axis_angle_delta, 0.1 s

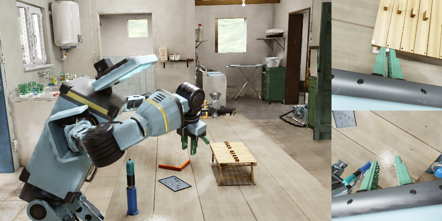R 476 -337 1064, -1 33 -94, 65 -71 -26, 32. L 613 280 893, 62 0 -78, 0 -100 -1, 6. Base. Camera 412 -1387 1416, -1 98 -20, 100 1 -3

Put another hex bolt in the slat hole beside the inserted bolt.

right position: 0.0 0.0 0.0
left position: 0.7 -0.1 -0.1; rotation: -0.90 -0.43 -0.02 0.3; gripper: 0.0
base: 0.0 0.0 0.0
